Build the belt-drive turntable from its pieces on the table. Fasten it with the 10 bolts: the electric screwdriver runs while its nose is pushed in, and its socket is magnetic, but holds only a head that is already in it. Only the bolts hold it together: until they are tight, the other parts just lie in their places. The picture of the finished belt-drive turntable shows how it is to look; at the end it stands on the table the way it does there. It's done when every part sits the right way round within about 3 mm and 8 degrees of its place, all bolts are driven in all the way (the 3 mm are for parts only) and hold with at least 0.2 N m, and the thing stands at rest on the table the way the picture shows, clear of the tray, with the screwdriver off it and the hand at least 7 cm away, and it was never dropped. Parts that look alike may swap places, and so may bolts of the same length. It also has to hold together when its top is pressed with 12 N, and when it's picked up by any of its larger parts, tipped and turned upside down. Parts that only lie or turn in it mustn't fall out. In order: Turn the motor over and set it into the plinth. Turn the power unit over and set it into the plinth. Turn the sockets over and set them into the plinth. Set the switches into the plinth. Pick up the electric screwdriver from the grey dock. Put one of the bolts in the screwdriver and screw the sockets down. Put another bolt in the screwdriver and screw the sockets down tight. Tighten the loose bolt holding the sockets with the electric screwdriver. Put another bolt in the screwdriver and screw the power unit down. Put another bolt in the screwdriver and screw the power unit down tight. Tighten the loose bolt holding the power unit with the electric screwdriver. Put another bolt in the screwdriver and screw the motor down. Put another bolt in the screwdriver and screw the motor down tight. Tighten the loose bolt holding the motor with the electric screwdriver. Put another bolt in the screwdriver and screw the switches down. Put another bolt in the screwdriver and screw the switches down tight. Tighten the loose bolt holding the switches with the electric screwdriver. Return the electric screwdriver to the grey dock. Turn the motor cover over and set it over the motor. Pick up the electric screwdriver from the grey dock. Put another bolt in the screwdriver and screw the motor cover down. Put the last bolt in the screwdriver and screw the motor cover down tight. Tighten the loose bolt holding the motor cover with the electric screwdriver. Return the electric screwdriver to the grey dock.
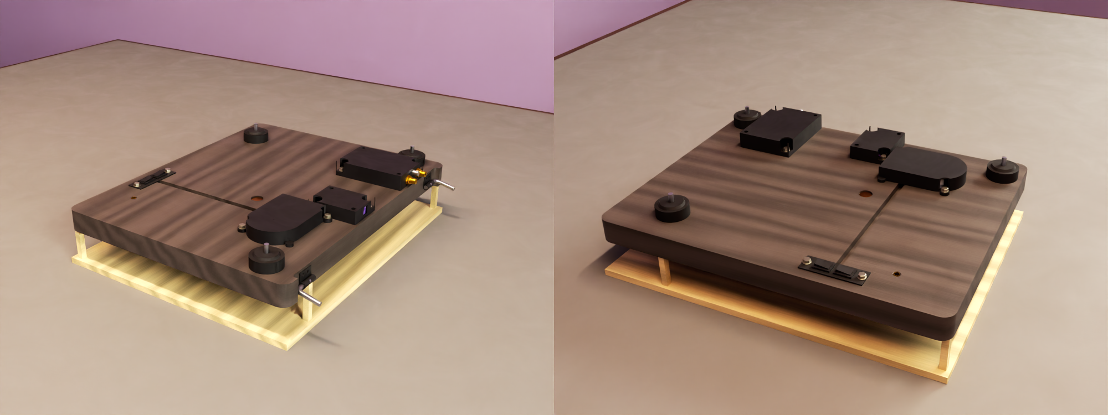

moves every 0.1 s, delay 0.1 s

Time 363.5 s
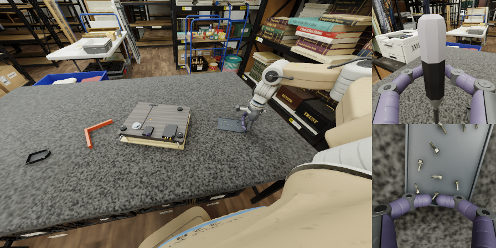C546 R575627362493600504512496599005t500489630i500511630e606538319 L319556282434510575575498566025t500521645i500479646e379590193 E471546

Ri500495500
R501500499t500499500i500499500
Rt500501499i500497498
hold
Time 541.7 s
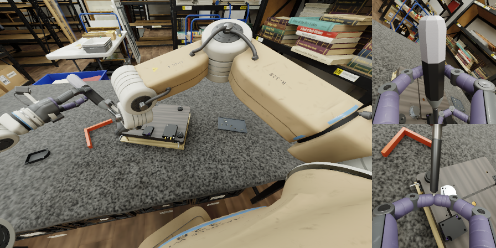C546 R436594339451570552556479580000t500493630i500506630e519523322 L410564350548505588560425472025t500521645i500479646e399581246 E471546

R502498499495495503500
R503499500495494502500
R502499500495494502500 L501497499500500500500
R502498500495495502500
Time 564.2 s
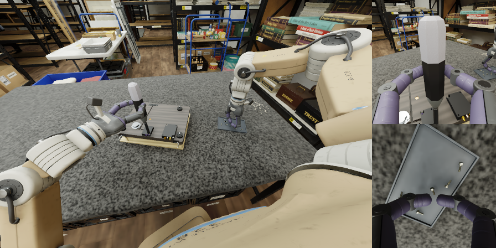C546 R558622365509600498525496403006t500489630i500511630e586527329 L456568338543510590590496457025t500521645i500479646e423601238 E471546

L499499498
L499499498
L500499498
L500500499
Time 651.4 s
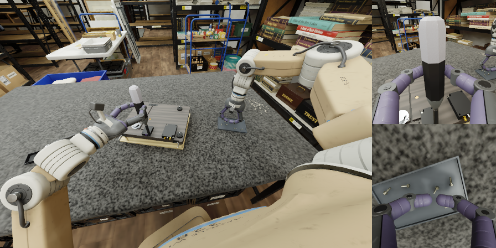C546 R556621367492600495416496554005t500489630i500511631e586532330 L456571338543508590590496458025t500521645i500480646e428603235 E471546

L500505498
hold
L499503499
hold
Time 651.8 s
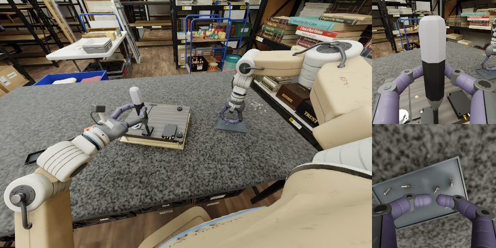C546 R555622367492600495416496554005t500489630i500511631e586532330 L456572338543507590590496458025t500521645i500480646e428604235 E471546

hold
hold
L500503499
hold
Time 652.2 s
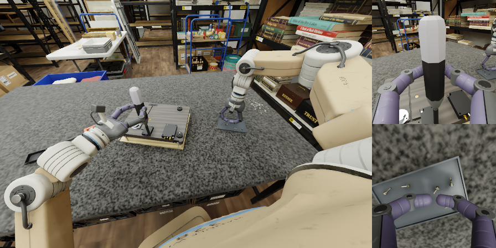C546 R555622367492600495416496554005t500489630i500511631e586532330 L456572338543507590590496458025t500521645i500480646e428604235 E471546

hold
L499503498
Li500542475
Lt500467483i500538480
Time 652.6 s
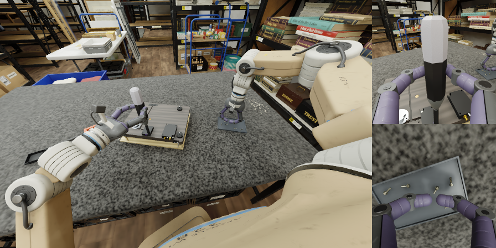C546 R555622367492600495416496554005t500489630i500511631e586532330 L456572338542507590591496458025t500523646i500481644e429604234 E471546

Lt500466483i500539479
Lt500468484i500541476
Lt500470485i500543475
L500503499i500544474
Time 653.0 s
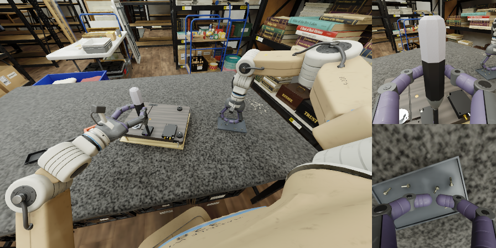C546 R555621367492600495416496554005t500489630i500511631e586532330 L456572338542507590591496458025t500521645i500479646e429604234 E471546

hold
hold
L499503499
hold
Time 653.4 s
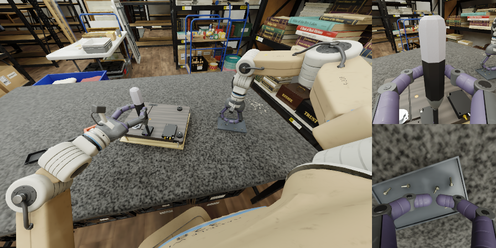C546 R555621367492600495416496554005t500489630i500511631e586532330 L456572338543507590590496458025t500521645i500479646e429604234 E471546

hold
hold
hold
hold
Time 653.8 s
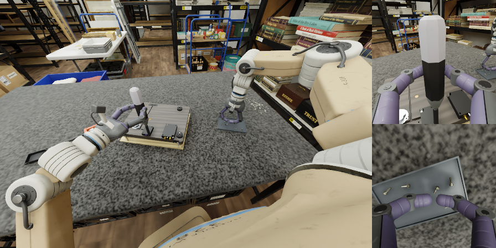C546 R555621367492600495416496554005t500489630i500511631e586532330 L456573338543507590590496458025t500521645i500479646e429604234 E471546

hold
Le494500499
hold
L499497498
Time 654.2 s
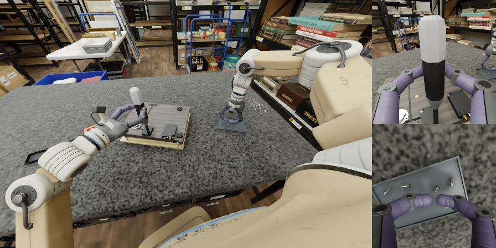C546 R555622367492600495416496554005t500489630i500511631e586532330 L456573338543507590590496458025t500521645i500479646e428604234 E471546

L500489498
L500482499
L500474498
L500480497
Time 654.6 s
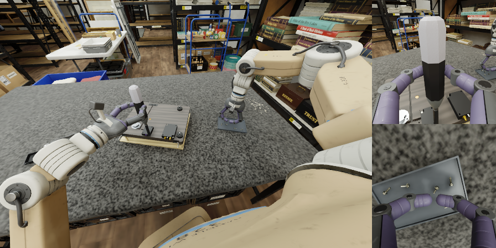C546 R556621367492600494416496554005t500489630i500511631e586532330 L456569338543508590591496458025t500521645i500479646e426602236 E471546

hold
hold
hold
hold
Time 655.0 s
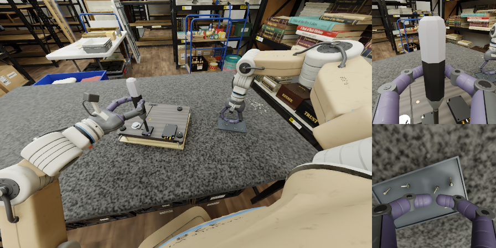C546 R556621367492600495416496554005t500489630i500511631e586532330 L456564338543508590590496458025t500521645i500479646e425600239 E471546

hold
hold
hold
hold
hold
hold
hold
hold
hold
hold
hold
hold
hold
hold
hold
hold
hold
hold
hold
hold
hold
hold
hold
hold
hold
hold
hold
hold
hold
Lt500470486
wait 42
R500499498
R499504498500501500500
R498509498500502500500
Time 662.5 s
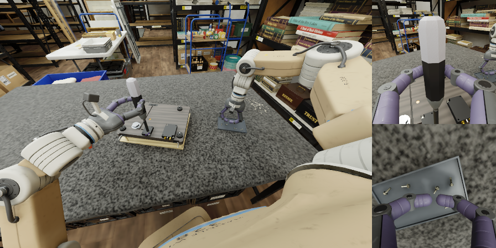C546 R556622366492600495416496554005t500489630i500511631e586532330 L456564338543508590590496458025t500521645i500479646e425600239 E471546

R498509499
R499507499
hold
hold
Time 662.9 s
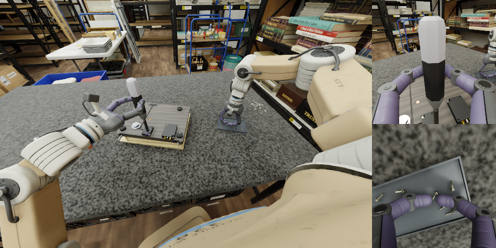C546 R555626367492600494417496555005t500489630i500510631e586534330 L456564338543508590590496458025t500521645i500479646e425600239 E471546

hold
R500499498
hold
hold
hold
Ri500501500
Rt500499501
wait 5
R500498499
Rt500504500i500495500
R499499499
R499499499t500504500i500495500
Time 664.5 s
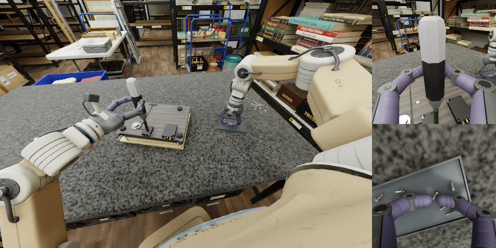C546 R555626367492600495417496555004t500490630i500510630e586535330 L456564338543508590590496458025t500521645i500479646e425600239 E471546

Ri500498500
Rt500501499i500497498
Ri500496498
Rt500502499
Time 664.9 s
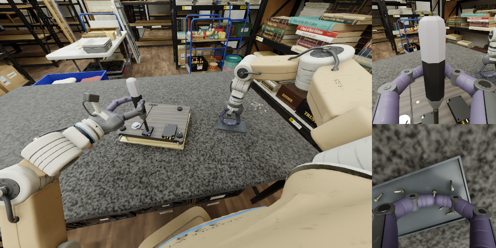C546 R555626367492600495417496555000t500493630i500507630e585535330 L456564338543508590590496458025t500521645i500479646e425600239 E471546

hold
hold
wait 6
Re501521501
R500498498
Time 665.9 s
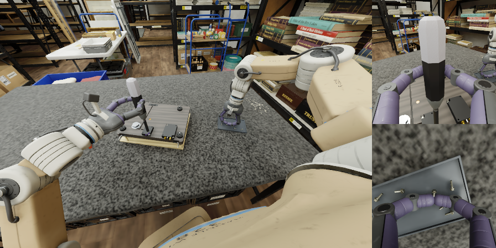C546 R555626367492600495417496555000t500493630i500507630e585535330 L456564338543508590590496458025t500521645i500479646e425600239 E471546

R501495498
R499490499
R500486498e497489500
R500485498
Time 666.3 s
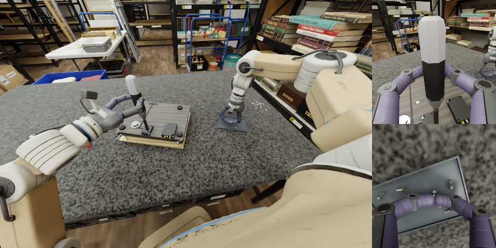C546 R555622366492600495417496555000t500493630i500506630e587537330 L457562338543508590590496458025t500521645i500479646e424599240 E471546

R499490499
hold
hold
R500498498
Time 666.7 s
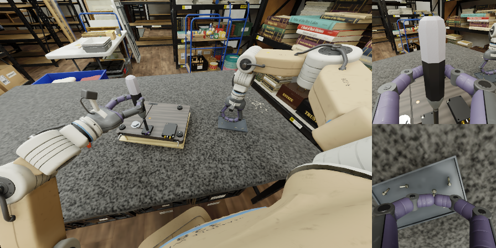C546 R555619367492600495417496555000t500493630i500506630e587534329 L456562338543508590590496458025t500521645i500479646e424599240 E471546

hold
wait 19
R499495498 L499496498
R499490498e497492500 L499492499
R495487498501495500500 L498487499
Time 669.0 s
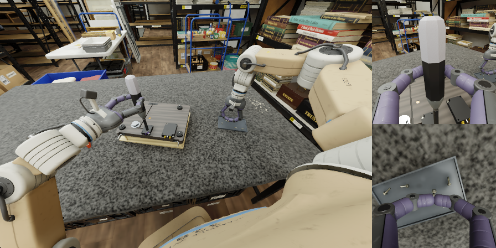C546 R555618366492600495417496555000t500493630i500506630e587533329 L456562338543508590590496458025t500521645i500479646e424599240 E471546

R489486498503485500500e492485501 L496484499499500499500i500544473
R482486498505477500500 L489484502498500497500
R478486497506471500500e489485502 L476491507495499493500
R476486498507467500500 L464497511492498489500
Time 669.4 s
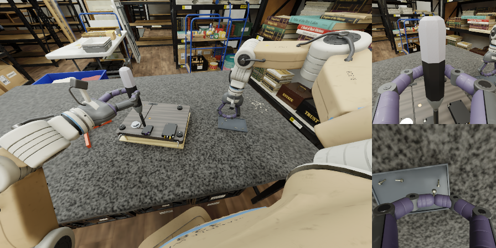C546 R549613367493600498405494531000t500493630i500506630e585528329 L453557339543509590590492458025t500521645i500480646e421595245 E471546

R474484498507466500500 L460499512491498487500
R474485497507466500500 L459500511491498486500
R473485497507465499500 L457499510492497484500
R473485496507465499500 L456500509492498482500t500471486
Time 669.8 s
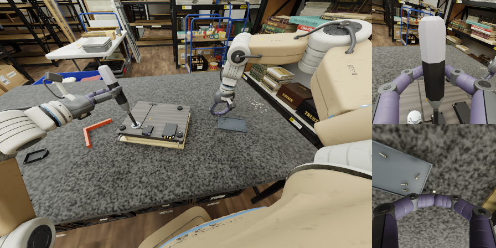C546 R539608367493600505403494479000t500493630i500506630e581523330 L435558345542513590587468463025t500521645i500479646e412589247 E471546

R473485495508465499500e485487499 L458501508493499481500
R473485495508465498500 L459500507495499481500
R473486494508466497500 L461500505496499480500
R471487494508465497500 L465500503496499480500
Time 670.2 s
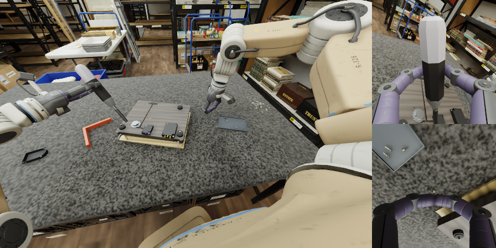C546 R527601367491599513427502432000t500493630i500506630e576516329 L418557350545509589575441469025t500521645i500479646e404582249 E471546

R471488493509464497500 L473503501497499484500
R472488492509465497500 L485505499499499489500
R471489491509465497500 L498506497
R471490492510466496500 L506505496500500499500
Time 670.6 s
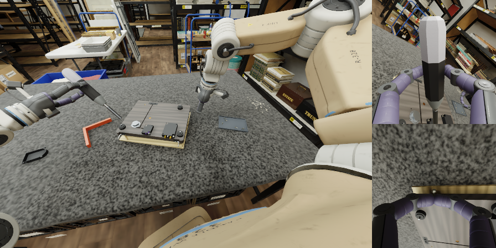C546 R513596365488597520473516405000t500493630i500506630e570512329 L408560351545503589560425472025t500521645i500479646e400580248 E471546

R471490492510465496500 L505502497
R471491491511465495500
R470492490511466495500
R471493489511466495500
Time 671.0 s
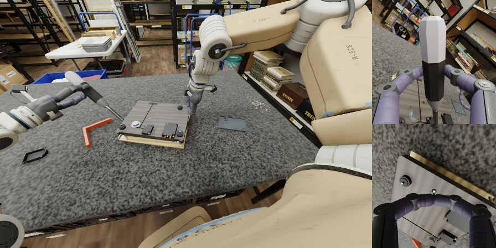C546 R499592363482595527527531409000t500493630i500506630e563509328 L410561350546503589560425472025t500521645i500479646e401582247 E471546

R471494489512466495500
R471494488513466495500e481493497
R472495487513467495500
R472496486514466495500
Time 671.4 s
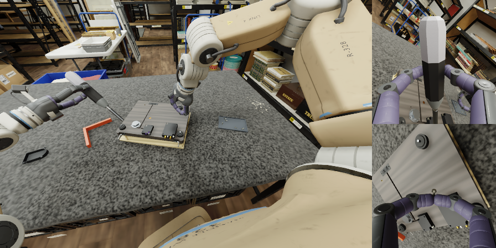C546 R485590359475591533570541441000t500493630i500506630e556507327 L410562350546503589560425472025t500521645i500479646e401582247 E471546

R472497486514467494500
R471497485515467494500
R470498484516466495500
R471499483517466495500e481499495
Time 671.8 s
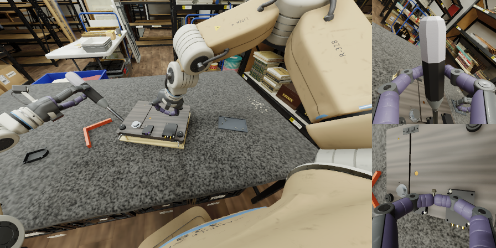C546 R471589352465586537591540493000t500493630i500506630e549505326 L410562350546503589560425472025t500521645i500479646e401582247 E471546

R472500483517467495500
R471500482518466494500t500502498
R471500482519466494500
R472501481520466495500
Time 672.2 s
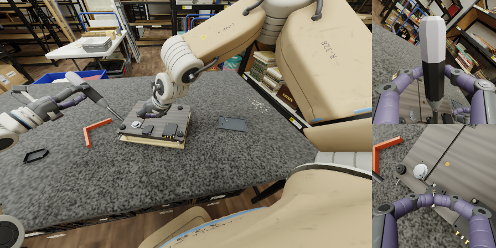C546 R457589344454580538584526548000t500493630i500506630e541504324 L410562350546503589560425472025t500521645i500479646e401582247 E471546

R472502480521466496500
R473503482519470496500
R475505488514477497500
R479507495509486499500e488517504
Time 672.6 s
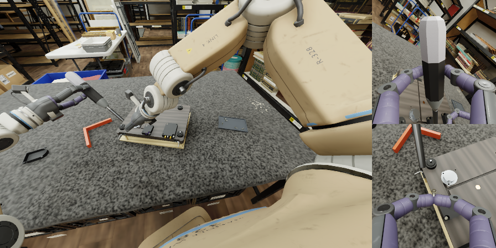C546 R444591336442573536552500585000t500493630i500506630e533506322 L410562350546503589560425472025t500521645i500479646e402582247 E471546

R485507501504494500500
R491505503
R497502501
hold
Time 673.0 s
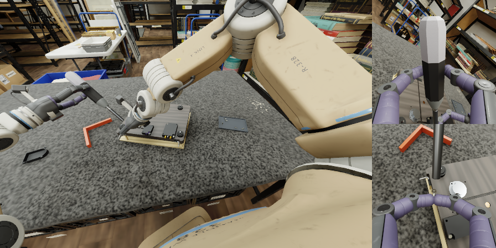C546 R438594337440572534545495589000t500493629i500506630e528511322 L410562350546503589560425472025t500521645i500479646e402582247 E471546

hold
R501498500t500502499
hold
hold
hold
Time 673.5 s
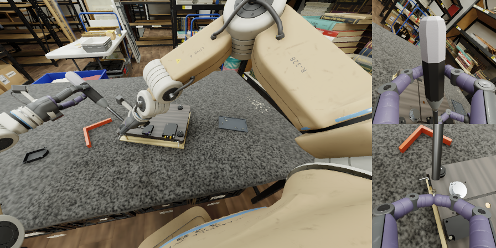C546 R438595337439572534545495589000t500493630i500506630e528511323 L410562350546503589560425472025t500521645i500479646e402582247 E471546

hold
hold
hold
hold
hold
hold
hold
hold
hold
R501498499500499500500
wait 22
R499499501
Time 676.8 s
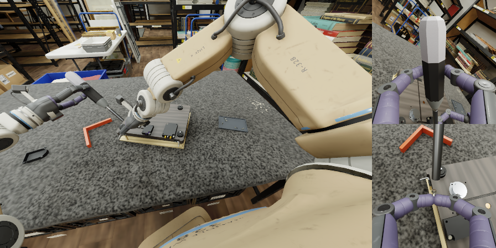C546 R438594337439572534544495590000t500493630i500506630e528511323 L410562350546503589560425472025t500521645i500479646e402582247 E471546

R498498502
R498496502
R498495501
R498495501
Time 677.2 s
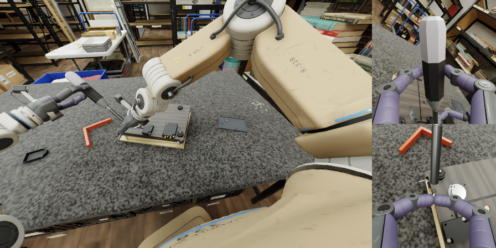C546 R437594338439572534544495590000t500493630i500506630e528511323 L410562350546503589560425472025t500521645i500479646e402582247 E471546

R499495500
R500496500
hold
R501498499
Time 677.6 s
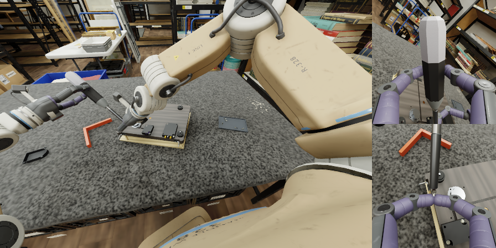C546 R436593338439572534544495590000t500493630i500506630e528511322 L410562350546503589560425472025t500521645i500479646e402582247 E471546

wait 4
Ri500496498
Rt500505497i500493496
Rt500507495i500489493
hold
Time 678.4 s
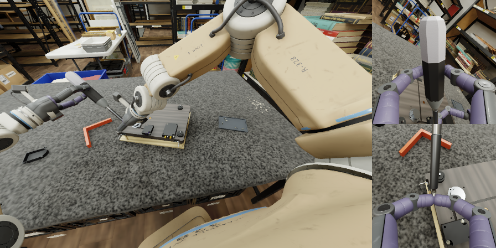C546 R436593338439572534544495590000t500493629i500506630e528511322 L410562350546503589560425472025t500521645i500479646e402582247 E471546

hold
Rt500505497i500492495
Rt500503499i500496498
hold
hold
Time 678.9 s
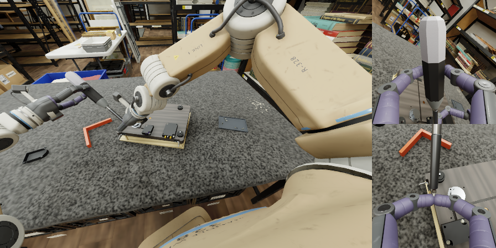C546 R436593338439572534544495590000t500493630i500506631e528511322 L410562350546503589560425472025t500521645i500479646e402582247 E471546

R501498499501501500500
R500498499502503499500i500495497
R500498499504504498500
R500498499505505498500
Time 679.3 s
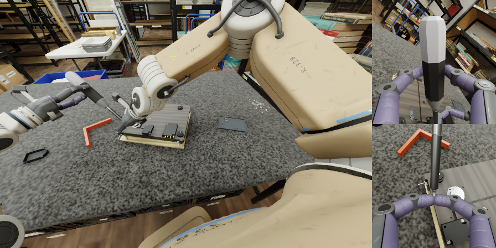C546 R436593338441572537546493588000t500493630i500506631e526510321 L410562350546503589560425472025t500521645i500479646e402582247 E471546

R500499499506506497500
R500499499507508497500
R500498499508508497500
R500497498508508497500t500503498
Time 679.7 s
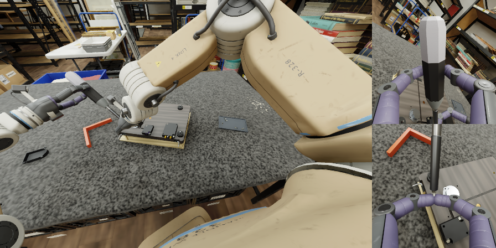C546 R436593339448570549554483582000t500493630i500506631e519509316 L410562350546503589560425472025t500521645i500479646e402582247 E471546

R500497499507507497500i500494496e480509487
R500498499506506498500t500504497i500493496
R501499500504504499500i500492495e490509496
R501498499501501500500t500505497
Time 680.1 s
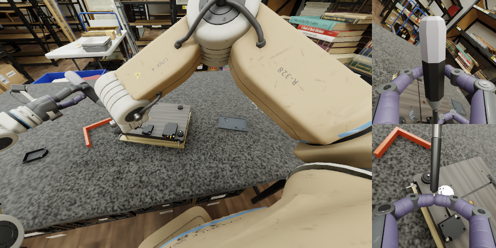C546 R435592339456567560561473575000t500493630i500506631e511510310 L410561350546503589560425472025t500521645i500479646e402582247 E471546

R502498500498498501500t500506496i500491494
R502498500496496502500t500503498i500495497
R501498500495495502500
R501498500495495502500
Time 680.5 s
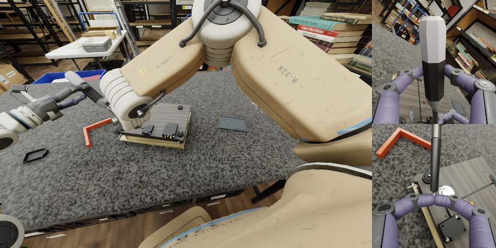C546 R435592339453568556559477578000t500493630i500506630e513511312 L410561350546503589560425472025t500521645i500479646e402582247 E471546

R501498500495495502500
R501498499495494502500
R502498499495494502500
R502498500495495503500
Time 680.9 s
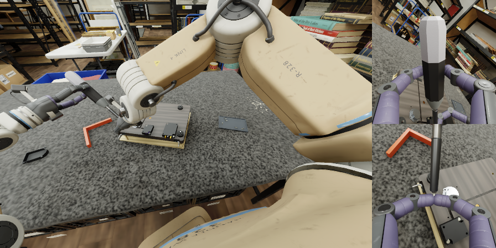C546 R435592339447571547553484584000t500493630i500506630e519511317 L410561350546503589560425472025t500521645i500479646e402582247 E471546

R501498500495495503500
R501498500495495502500
R501498500495495502500
R501498500495495502500
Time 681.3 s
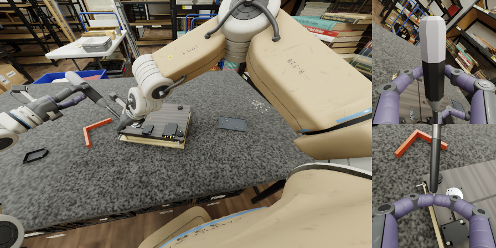C546 R435592339441572538547492588000t500493630i500506630e525512322 L410561350546503589560425472025t500521645i500479646e402582247 E471546

R501498500495495502500
R501498500495495503500
R501499500495495503500
R502499500496495502500
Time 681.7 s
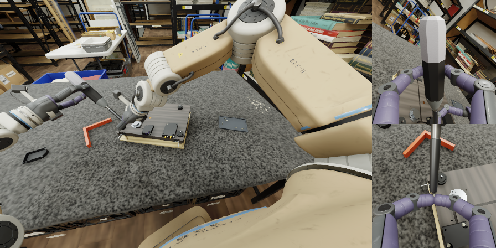C546 R435592338437572529541499591000t500493630i500506630e531514325 L410561350546503589560425472025t500521645i500479646e402582247 E471546

R502498500496495502500
R501498499495495502500
R501498499495495502500
R501498500495494503500
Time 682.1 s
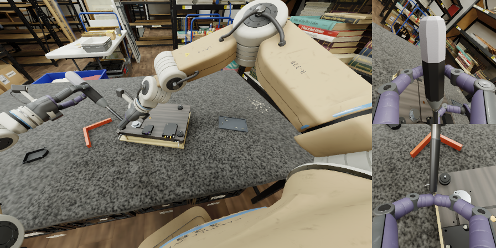C546 R435592338433572518533508594000t500493630i500506630e535516328 L410562350546503589560425472025t500521645i500479646e402582247 E471546

R501498500496495503500
R501498499496496502500
R501498499
hold
